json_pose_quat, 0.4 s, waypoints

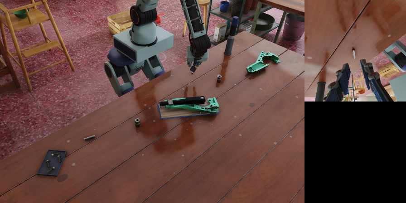R 315 103 92, -43 45 -79, -69 -73 -4, 28. Base. Camera 1043 -822 880, -56 49 -68, 66 75 0
{"arm": {"position": [0.315, 0.103, 0.092], "rotation": [0.138, -0.881, 0.343, 0.297], "gripper": 0.028}, "base": [0.000, 0.000, 0.000]}

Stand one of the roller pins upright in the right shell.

{"arm": {"position": [0.300, 0.116, 0.053], "rotation": [0.166, -0.834, 0.398, 0.344]}}
